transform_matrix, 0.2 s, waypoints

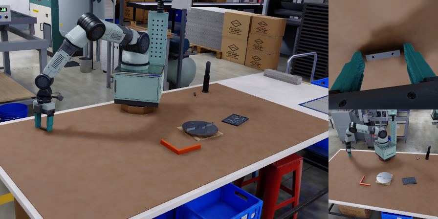R 409 -392 18, 8 -3 -100, 42 91 1, 64. Camera 1976 261 739, -94 -5 -35, -8 99 7
matrix: -0.906 0.416 0.080 0.409 0.415 0.909 -0.030 -0.392 -0.085 0.006 -0.996 0.018; gripper: 0.064

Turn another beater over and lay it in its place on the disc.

matrix: -0.909 0.416 0.007 0.408 0.416 0.909 0.003 -0.392 -0.005 0.006 -1.000 0.014
